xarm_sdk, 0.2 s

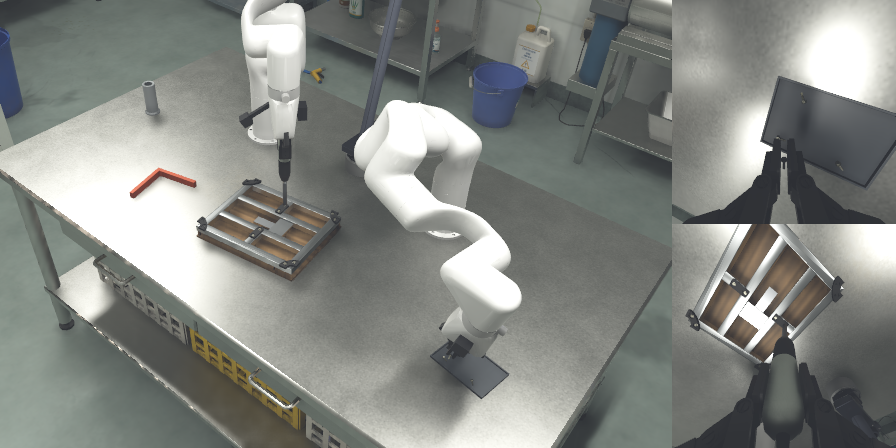R 323 -14 998, 1 0 -100, -67 -75 -1, 31. L 449 599 819, -14 -29 -95, -15 95 -27, 6. Camera 1370 960 1989, -60 -46 -66, -63 78 3
right.set_servo_cartesian([323.2, -14.3, 997.6, -179.6, -0.4, -41.7])
right.set_gripper_position(294)
left.set_servo_cartesian([449.1, 599.4, 819.2, -164.0, -10.4, -174.2])
left.set_gripper_position(61)

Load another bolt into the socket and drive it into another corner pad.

right.set_servo_cartesian([321.6, -15.2, 988.6, -179.4, -0.1, -41.7])
right.set_gripper_position(0)
left.set_servo_cartesian([446.4, 589.8, 821.4, -163.8, -2.6, -190.4])
left.set_gripper_position(56)
